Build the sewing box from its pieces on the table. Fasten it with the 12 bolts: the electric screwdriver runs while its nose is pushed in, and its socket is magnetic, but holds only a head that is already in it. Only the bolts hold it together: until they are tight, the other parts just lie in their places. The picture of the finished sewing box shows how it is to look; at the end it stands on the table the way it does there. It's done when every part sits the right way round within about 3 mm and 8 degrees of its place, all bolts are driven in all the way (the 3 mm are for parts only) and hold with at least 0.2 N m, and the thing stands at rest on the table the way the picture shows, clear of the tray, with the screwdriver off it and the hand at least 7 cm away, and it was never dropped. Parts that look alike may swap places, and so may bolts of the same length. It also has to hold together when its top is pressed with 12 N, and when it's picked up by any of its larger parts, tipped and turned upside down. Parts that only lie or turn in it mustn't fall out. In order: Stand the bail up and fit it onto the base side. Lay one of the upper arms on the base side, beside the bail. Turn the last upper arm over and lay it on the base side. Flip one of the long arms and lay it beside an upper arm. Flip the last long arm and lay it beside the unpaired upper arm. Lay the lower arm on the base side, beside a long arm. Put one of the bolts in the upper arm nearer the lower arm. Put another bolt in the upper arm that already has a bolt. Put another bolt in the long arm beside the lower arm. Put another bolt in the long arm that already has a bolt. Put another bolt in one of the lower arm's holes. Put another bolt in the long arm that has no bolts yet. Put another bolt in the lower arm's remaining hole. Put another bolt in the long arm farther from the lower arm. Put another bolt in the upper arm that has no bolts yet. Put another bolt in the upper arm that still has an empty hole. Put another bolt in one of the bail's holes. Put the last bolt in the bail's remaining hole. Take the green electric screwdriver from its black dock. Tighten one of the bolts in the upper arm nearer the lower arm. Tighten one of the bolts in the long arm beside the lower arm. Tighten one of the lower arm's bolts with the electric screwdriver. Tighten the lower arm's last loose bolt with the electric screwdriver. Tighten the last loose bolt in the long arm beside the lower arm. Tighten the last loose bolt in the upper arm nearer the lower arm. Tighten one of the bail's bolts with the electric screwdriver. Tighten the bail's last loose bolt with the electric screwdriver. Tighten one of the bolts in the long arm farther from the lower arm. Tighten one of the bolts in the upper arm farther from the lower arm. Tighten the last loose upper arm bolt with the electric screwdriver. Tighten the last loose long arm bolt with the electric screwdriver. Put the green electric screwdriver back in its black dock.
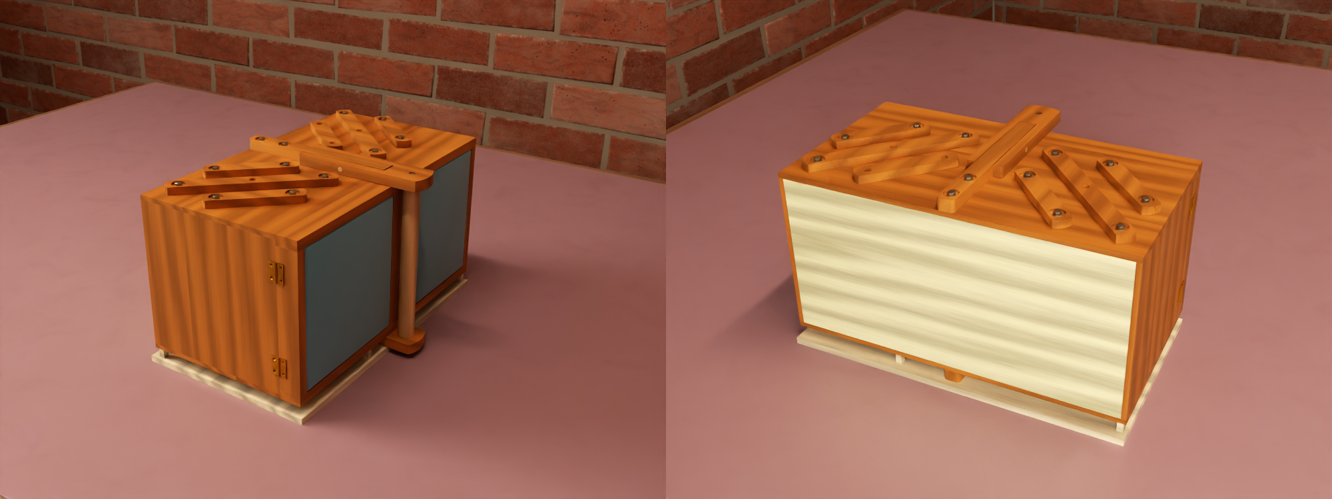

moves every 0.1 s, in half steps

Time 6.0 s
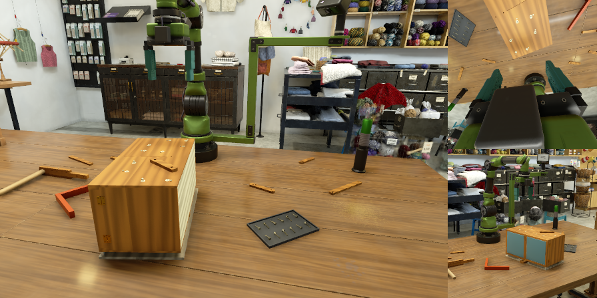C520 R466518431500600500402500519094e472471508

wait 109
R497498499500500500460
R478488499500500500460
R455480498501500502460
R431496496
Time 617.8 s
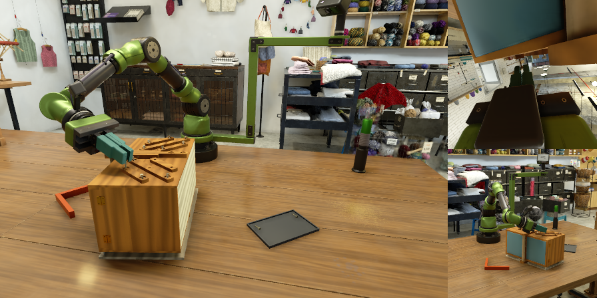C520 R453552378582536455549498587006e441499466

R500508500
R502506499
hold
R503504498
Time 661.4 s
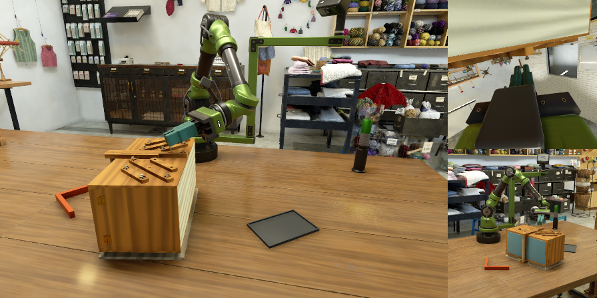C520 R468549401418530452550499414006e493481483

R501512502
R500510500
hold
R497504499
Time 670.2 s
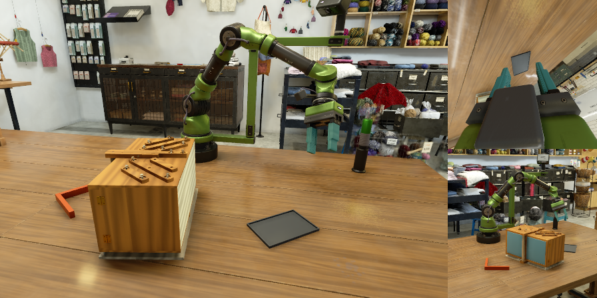C520 R571565428490585449558463427056e508488483

R587500567518498471500
R585496571521498472500e509510492
R583492572523500473500
R582486573525502472500
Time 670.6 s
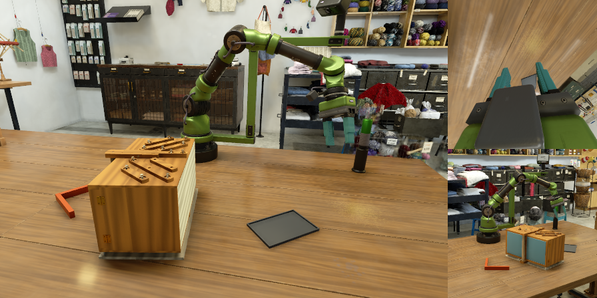C520 R589563444508593463550464421056e511490482

R580480578524502470500
R578474579527502471500
R576470579531502470500
R573466578534504471500
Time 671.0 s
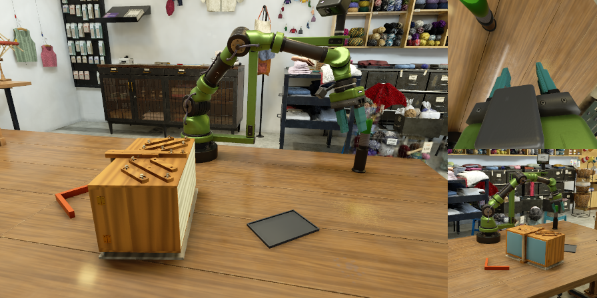C520 R606558461528594483541472413056e513492482

R569460580538506469500
R567454579539508468500
R563454572542508469500
R549470557541506474500
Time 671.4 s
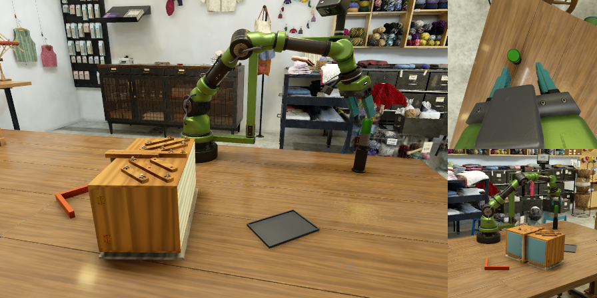C520 R620548477549587508532491406056e515494480

R534498538531506482500
R519510521519504489500
hold
R500502500
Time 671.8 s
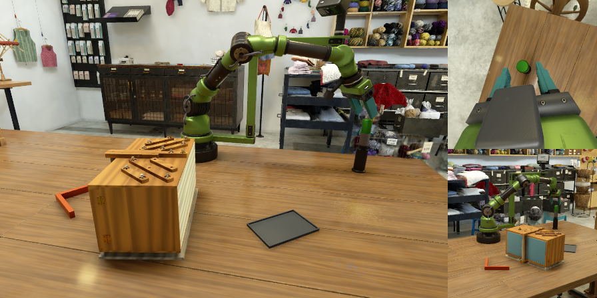C520 R623549481555582517529500404056e515496476

hold
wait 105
R503506501500500500494
R506520503
R511536503
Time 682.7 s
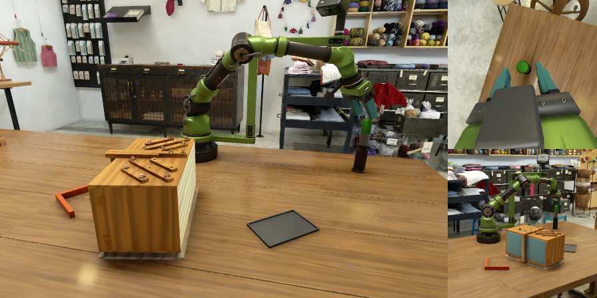C520 R624551481555582517529500404056e515497476

R514550504500500500504
R514554504
R514546504
R511536503
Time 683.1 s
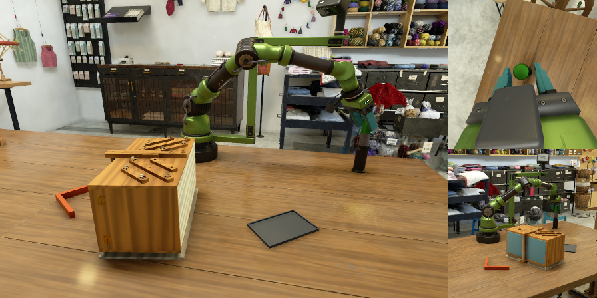C520 R627561482554582517529500404050e519501475

R505526501
R501520502
R501514502
R500510500
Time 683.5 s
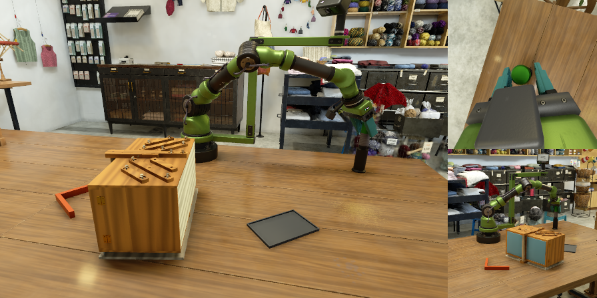C520 R628566482555582517529500404050e520503475

hold
R500502500
R500500500500500500460
R500500500500500500460
R500500500500500500460
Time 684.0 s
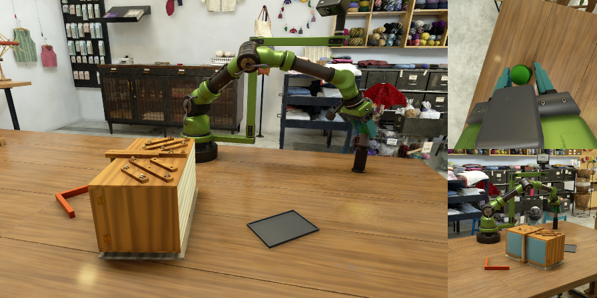C520 R628567482555582517529500404050e521503474

hold
R500500500500500500460
R500500500500500500490
R500500500500500500490
R500500500500500500490
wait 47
R500498500
R500492500
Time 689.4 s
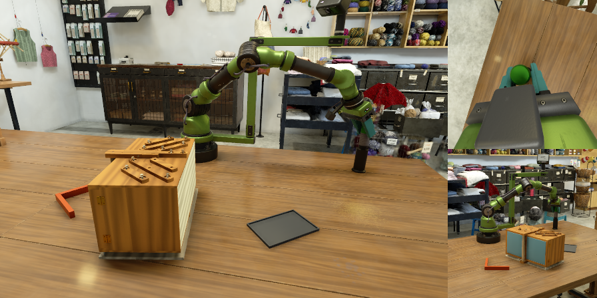C520 R628567482555582517529500404036e520503474

R500480500e495498496
R500464500
R501450497
R500438500
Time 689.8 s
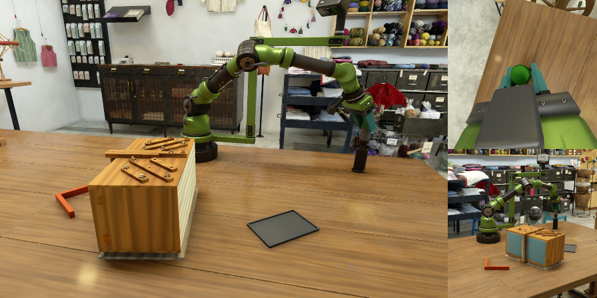C520 R628560482554582517529500404036e520502475

R500430500
R500424500
R492424498499502498500
R464444493497504499500
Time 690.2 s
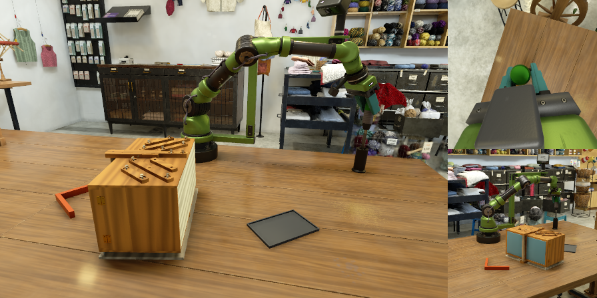C520 R627546482555582517529500404036e518498478

R434464483497506502500
R416470470498510504500
R408466461498512504500
R408462454496514505500
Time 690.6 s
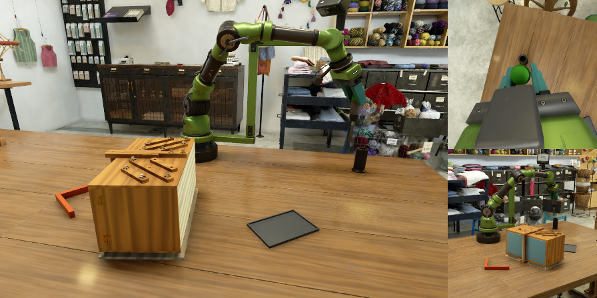C520 R610537476555583511522498403036e502486479

R411462445496516505500
R412462440498518504500
R415462436498518504500
R416462435496518505500
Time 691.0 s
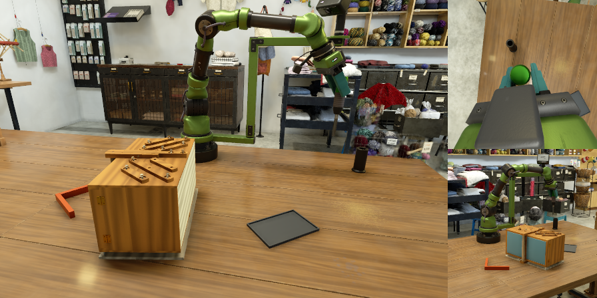C520 R592529464553585502510496401036e487478486

R418464434496520505500
R419464432497520502500
R419464432498522501500
R417462433499522503500
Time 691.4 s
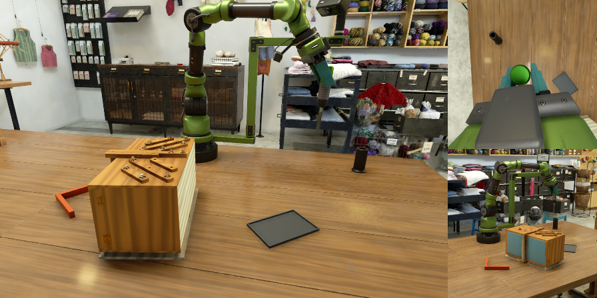C520 R574521450551586492495494400036e478474495

R418462434498524504500
R420462433497524502500
R417464433498524501500
R414464435498526501500
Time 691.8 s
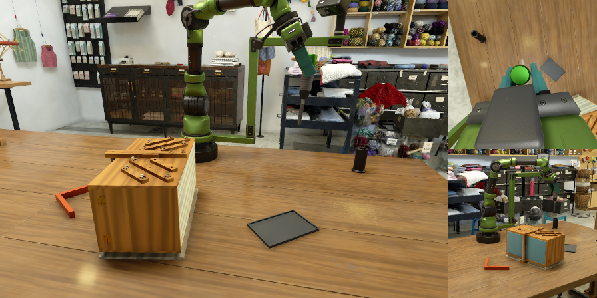C520 R557513436547586482478492403036e476472501

R411464438498528501500
R410464441498528501500
R410466444498528501500
R409466446499530498500
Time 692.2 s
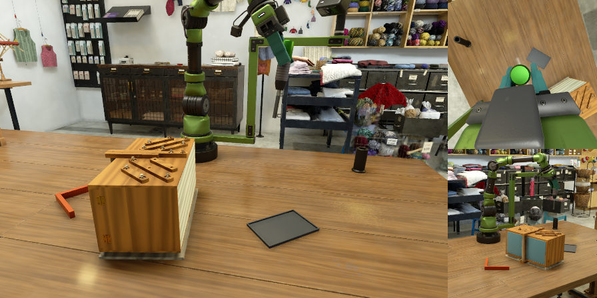C520 R537506423542586472458491410036e474471505

R406466450499532498500
R405468456499532498500
R404470461499534498500
R399472466499536498500
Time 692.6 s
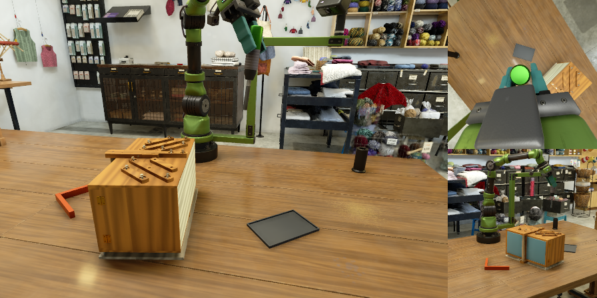C520 R517499413536585462437492422036e473471506

R393474472498540497500
R392476482500542496500
R392480493499546494500
R391488503498550492500
